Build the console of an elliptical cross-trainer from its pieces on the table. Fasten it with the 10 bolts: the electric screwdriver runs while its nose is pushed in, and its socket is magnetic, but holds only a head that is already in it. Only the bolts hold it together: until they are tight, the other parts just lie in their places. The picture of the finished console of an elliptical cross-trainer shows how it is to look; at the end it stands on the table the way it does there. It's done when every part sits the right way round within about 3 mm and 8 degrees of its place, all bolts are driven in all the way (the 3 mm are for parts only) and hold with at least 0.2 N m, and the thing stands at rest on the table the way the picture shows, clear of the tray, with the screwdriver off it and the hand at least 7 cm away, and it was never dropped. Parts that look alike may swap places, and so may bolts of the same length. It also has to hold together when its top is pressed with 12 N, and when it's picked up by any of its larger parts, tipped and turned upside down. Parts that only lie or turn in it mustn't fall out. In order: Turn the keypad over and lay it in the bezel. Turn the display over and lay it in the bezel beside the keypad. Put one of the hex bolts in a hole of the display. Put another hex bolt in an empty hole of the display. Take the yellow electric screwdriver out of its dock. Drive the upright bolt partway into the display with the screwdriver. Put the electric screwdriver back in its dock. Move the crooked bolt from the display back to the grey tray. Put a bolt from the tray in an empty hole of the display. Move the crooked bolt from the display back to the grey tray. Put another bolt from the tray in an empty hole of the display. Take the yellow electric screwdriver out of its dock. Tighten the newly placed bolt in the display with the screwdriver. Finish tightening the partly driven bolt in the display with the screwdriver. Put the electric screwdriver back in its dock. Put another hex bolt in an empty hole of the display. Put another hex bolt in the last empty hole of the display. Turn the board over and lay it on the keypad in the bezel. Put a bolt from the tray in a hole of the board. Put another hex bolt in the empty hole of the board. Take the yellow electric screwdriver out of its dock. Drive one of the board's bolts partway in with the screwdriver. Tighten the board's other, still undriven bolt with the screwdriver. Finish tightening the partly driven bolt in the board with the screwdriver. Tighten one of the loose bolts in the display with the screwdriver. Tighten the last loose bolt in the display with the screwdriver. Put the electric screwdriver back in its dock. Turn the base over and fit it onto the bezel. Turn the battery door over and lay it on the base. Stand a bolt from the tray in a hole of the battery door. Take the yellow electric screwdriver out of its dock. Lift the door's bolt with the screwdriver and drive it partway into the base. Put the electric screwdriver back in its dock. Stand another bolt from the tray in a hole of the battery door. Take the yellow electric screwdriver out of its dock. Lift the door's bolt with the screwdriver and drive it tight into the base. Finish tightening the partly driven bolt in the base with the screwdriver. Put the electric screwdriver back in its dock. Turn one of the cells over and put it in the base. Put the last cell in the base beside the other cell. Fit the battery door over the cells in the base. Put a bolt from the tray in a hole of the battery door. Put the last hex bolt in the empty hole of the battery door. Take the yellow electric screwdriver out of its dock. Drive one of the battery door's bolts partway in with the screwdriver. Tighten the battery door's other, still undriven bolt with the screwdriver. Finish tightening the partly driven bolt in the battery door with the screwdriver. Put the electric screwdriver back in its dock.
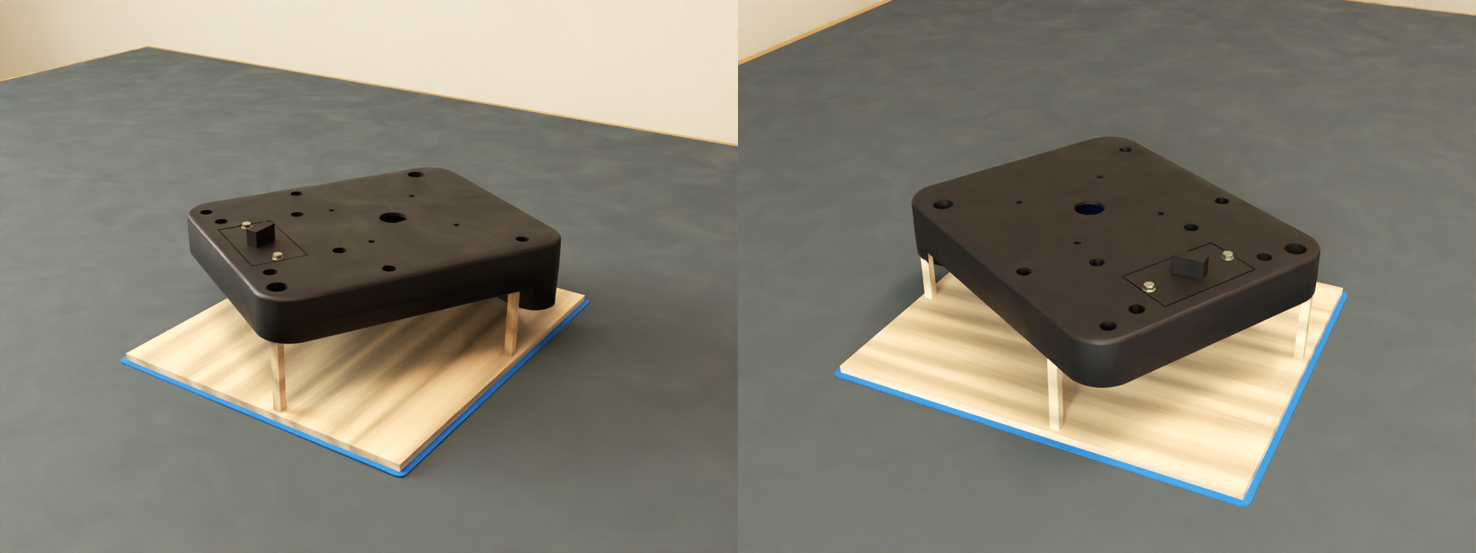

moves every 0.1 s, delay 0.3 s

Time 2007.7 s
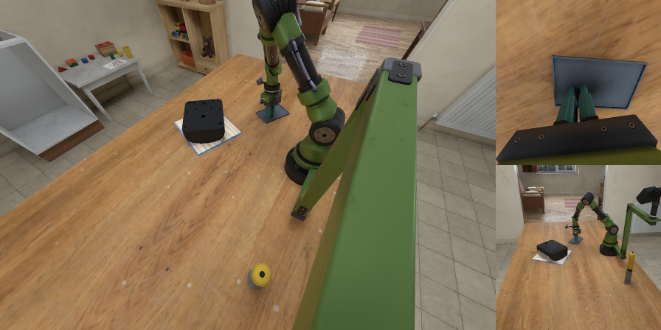C554 R525631421504600497570499571011e511519368

hold
hold
hold
hold
hold
R500500500500500500489
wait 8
